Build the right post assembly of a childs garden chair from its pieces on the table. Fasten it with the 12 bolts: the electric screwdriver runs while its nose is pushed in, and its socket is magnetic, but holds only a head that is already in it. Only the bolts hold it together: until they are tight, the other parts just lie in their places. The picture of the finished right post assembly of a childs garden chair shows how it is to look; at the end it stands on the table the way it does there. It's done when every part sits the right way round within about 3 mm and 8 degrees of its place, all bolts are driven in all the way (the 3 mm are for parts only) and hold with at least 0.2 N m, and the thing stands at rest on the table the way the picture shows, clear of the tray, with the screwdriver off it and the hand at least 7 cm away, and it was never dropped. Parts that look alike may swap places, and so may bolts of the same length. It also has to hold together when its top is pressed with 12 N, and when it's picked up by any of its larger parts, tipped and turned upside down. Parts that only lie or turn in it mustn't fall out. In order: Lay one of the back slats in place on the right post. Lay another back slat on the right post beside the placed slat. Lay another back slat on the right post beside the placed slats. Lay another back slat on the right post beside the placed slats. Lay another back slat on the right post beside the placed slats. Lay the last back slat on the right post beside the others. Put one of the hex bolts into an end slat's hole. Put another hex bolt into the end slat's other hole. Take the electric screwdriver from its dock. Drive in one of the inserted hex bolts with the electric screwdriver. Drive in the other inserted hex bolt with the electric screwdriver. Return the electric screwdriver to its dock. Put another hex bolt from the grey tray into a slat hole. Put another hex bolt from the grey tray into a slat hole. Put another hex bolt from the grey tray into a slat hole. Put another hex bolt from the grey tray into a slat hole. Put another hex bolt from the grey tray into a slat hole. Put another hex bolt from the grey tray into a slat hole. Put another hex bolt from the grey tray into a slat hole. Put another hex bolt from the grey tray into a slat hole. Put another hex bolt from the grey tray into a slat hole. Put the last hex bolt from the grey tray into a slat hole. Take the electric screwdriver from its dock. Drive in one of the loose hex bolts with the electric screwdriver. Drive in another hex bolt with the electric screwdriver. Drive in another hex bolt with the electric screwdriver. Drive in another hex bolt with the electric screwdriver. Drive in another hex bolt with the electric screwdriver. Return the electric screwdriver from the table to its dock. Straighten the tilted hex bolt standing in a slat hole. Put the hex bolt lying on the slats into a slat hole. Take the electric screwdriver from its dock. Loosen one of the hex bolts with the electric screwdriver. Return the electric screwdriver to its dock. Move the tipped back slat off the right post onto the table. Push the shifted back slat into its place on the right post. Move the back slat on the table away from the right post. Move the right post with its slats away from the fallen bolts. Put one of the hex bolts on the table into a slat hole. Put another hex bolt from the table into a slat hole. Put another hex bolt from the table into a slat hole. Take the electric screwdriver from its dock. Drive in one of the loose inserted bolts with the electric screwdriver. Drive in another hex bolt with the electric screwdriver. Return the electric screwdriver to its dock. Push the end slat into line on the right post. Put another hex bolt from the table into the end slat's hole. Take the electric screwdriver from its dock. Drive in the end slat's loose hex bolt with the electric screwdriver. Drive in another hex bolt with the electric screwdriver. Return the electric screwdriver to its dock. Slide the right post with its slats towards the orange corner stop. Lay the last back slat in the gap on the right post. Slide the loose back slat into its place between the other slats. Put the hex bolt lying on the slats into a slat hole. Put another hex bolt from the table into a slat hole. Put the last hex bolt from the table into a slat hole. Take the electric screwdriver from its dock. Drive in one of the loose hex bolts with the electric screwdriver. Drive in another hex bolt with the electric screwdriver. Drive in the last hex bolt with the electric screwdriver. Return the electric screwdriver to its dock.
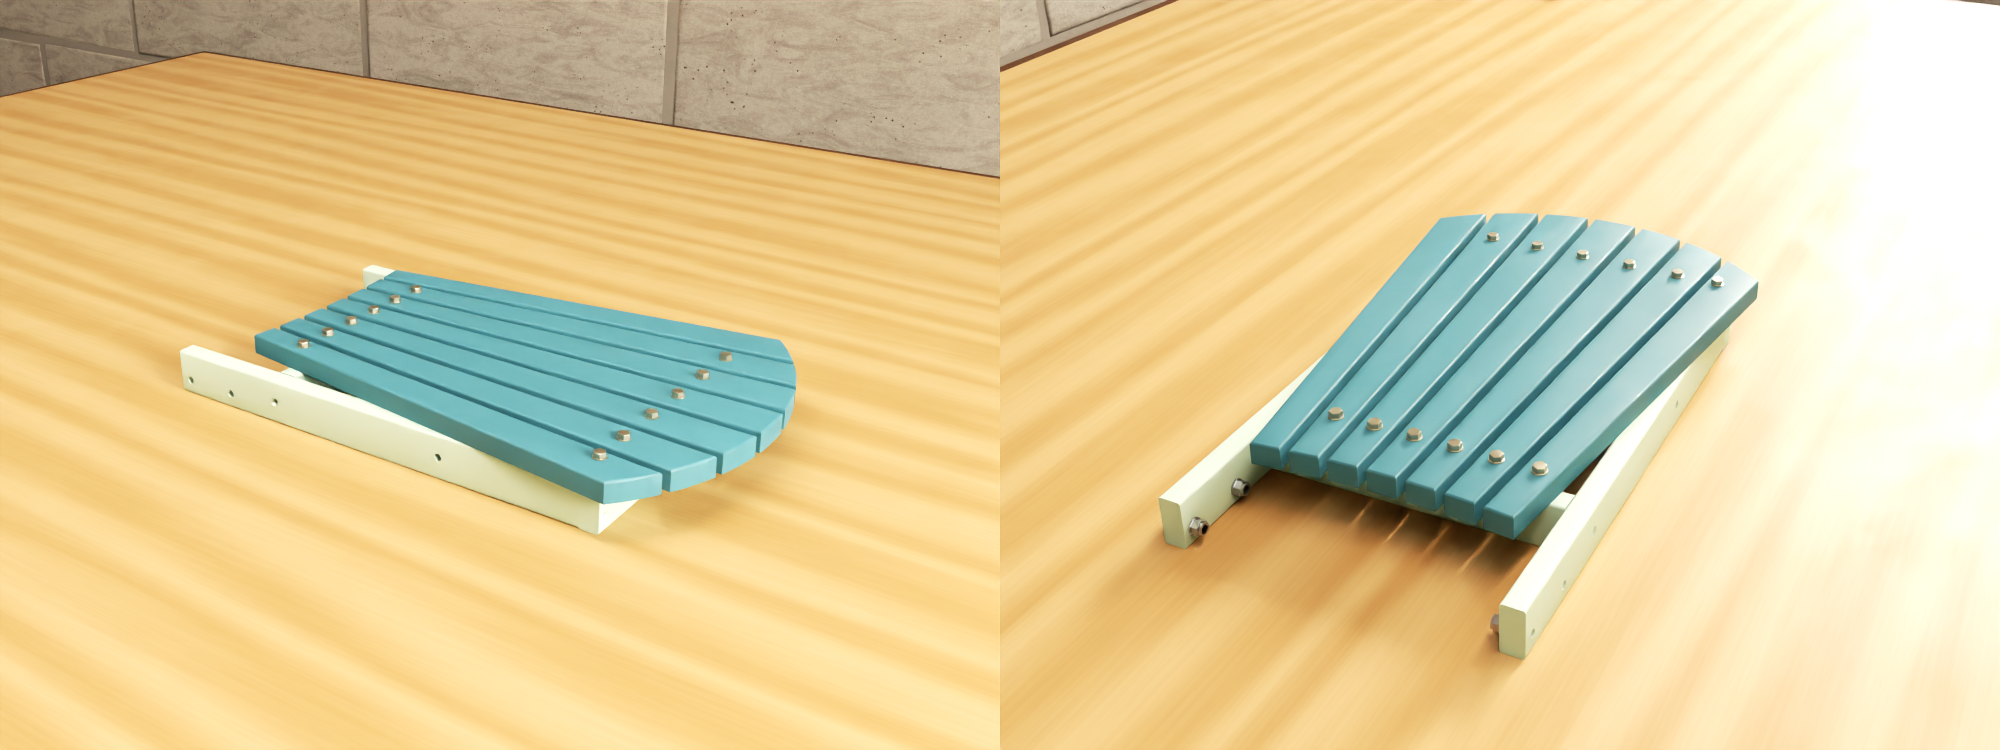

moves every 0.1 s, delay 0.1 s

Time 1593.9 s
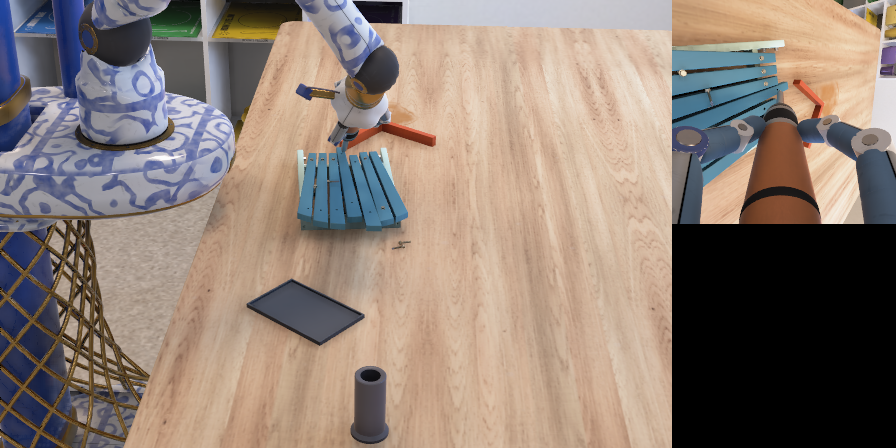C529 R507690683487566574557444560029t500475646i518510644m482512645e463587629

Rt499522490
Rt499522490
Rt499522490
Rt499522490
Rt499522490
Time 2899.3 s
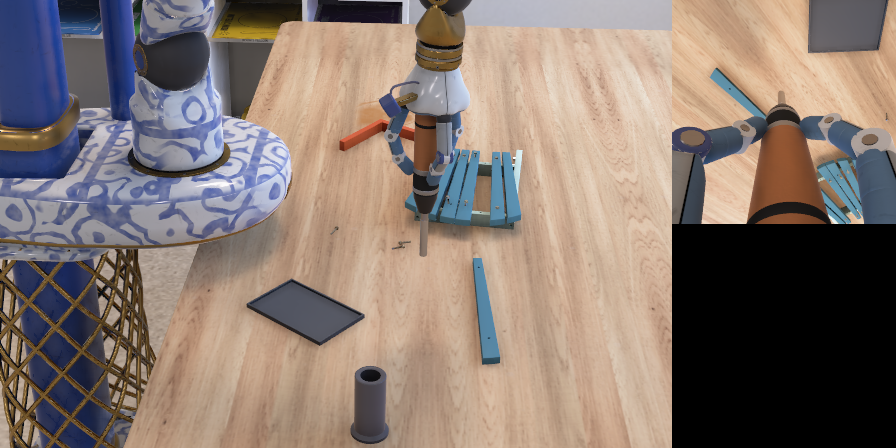C529 R532666591495600500470498595029t500477646i520511646m482510645e465572618

R519502551499488500500
R519502551499487500500i475482483
R520502552500487500500
R520502551500487500500m523485485
R519502551500487501500
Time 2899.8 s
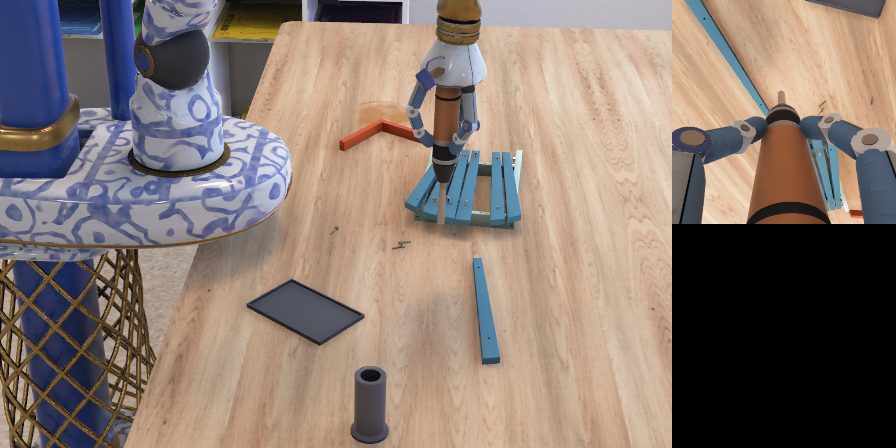C529 R542668621495600497447500585029t500477646i520511646m482510645e472572625

R518502551500488501500
R518502550500488500500
R517502547500488500500
R516502544500489500500i475482483e521510506
R514505539500492500500
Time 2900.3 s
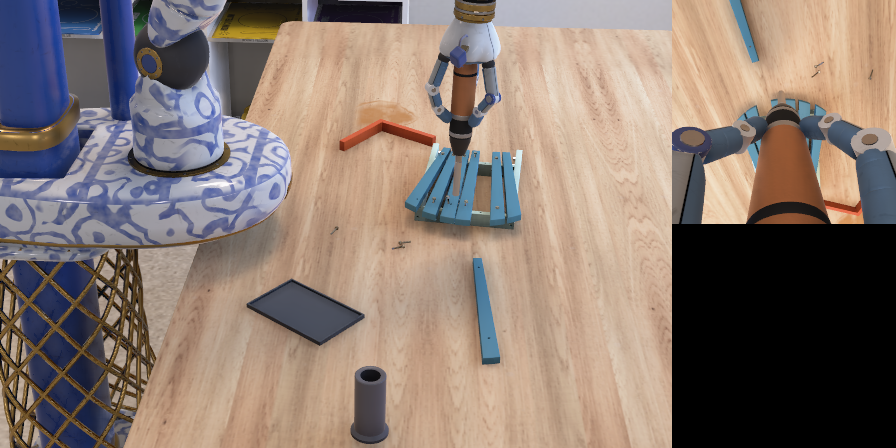C529 R550670647494600495430499571029t500476646i520511646m482510645e483576630

R512508533500494500500
R509512526500496500500m522485485
R507515520
R505515515
R504512511
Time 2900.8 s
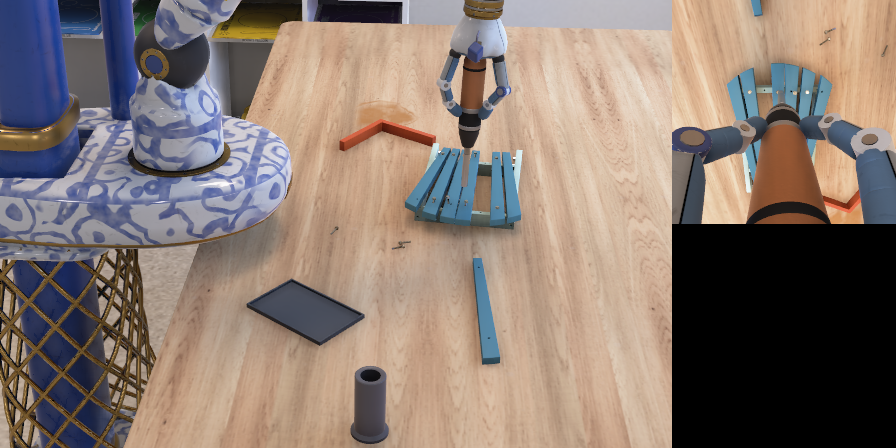C529 R554676662494600494424499565029t500476646i520511646m482510645e491581634

R502506507
hold
hold
hold
hold
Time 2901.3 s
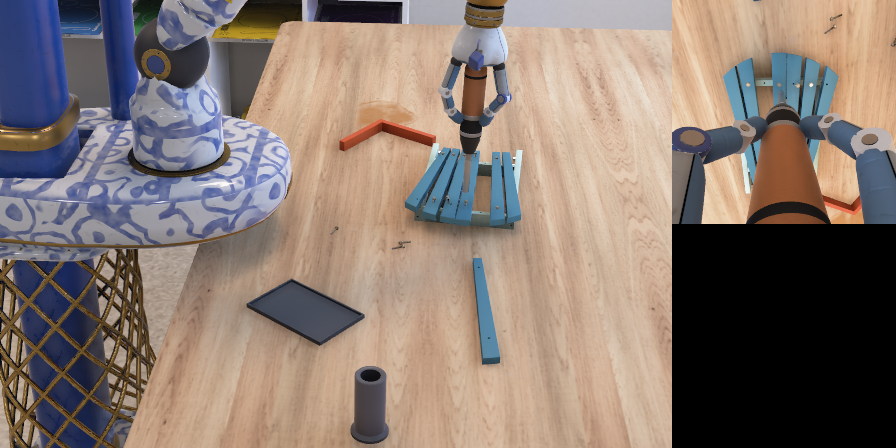C529 R555679665494600494424499565029t500476646i520511646m482510645e493582635

hold
hold
hold
hold
hold
hold
Ri475481482
hold
hold
hold
hold
hold
hold
hold
hold
hold
hold
hold
hold
hold
hold
hold
hold
hold
Rm521485485
hold
hold
hold
hold
hold
hold
hold
hold
hold
hold
Rm521485486
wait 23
Rm520485486
hold
hold
hold
hold
hold
hold
hold
hold
hold
hold
hold
hold
hold
hold
Rt501522489
Rt501522489
Rt501522489
R499500497t501522489
R498502493501500498500t501522489
R497503491t501522489
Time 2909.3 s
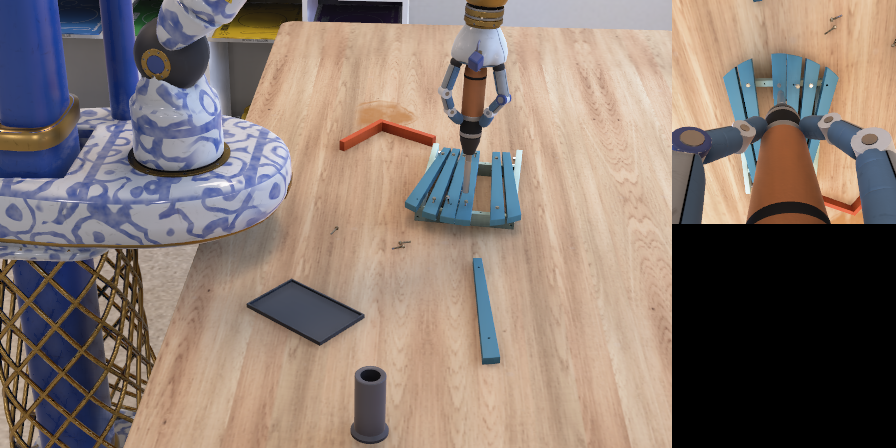C529 R555680663495600495424500565029t500476646i520511646m482510645e492582634

R497503493t501522489
R499502496t501522489
R500501498t501522489
R500500499t501522489m520485487
R500500500t501522489
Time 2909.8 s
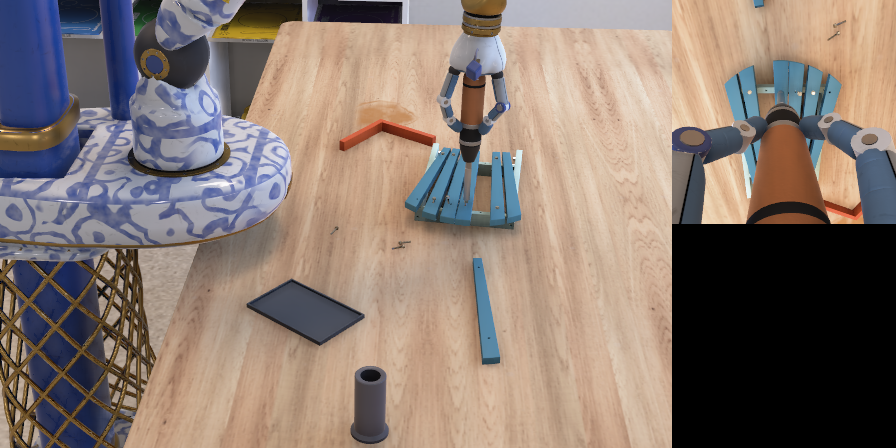C529 R554681661496600495424500565029t500476646i520511646m482510645e491582633

Rt501522489
R499499500t501522489
Rt501522489
Rt501522489
Rt501522489i475480482
Rt501522489
R500499500t501522489
R500501500t501522489
R500504500t501522489
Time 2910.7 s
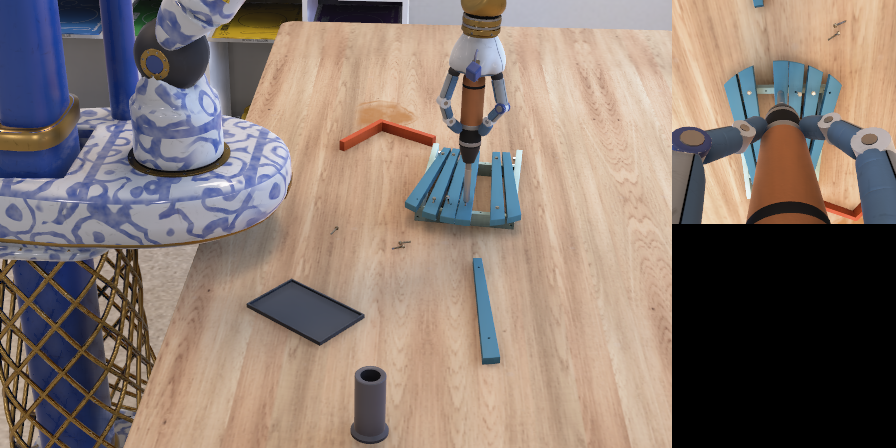C529 R554682661496600495424500565029t500476646i520511646m482510645e492582633

R500506500
R500506500t501521490
R500505500t501521490
R500504500t501523489
R500505499t501523489
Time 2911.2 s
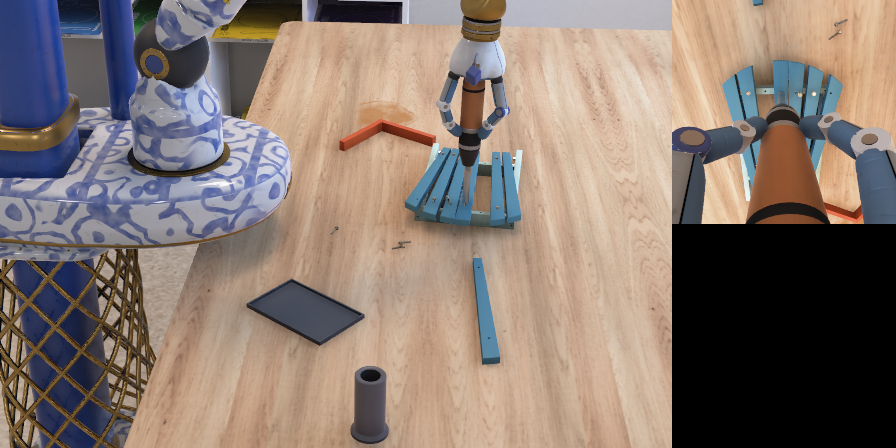C529 R554683661496600495424500566029t500476646i520511646m482510645e493583633

R500505499t501522489
R500505499t501521490
R500506500t501522489
Rt501522489
R500506499t501521490
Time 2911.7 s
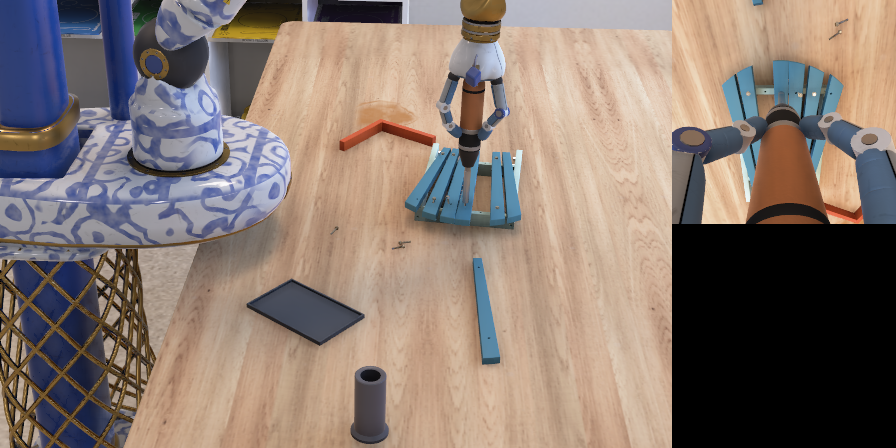C529 R554684661496600495424500566029t500476646i520511646m482510645e493583633

R500506499t501521490
Rt501522489
Rt501522489
Rt501521490
Rt501521490
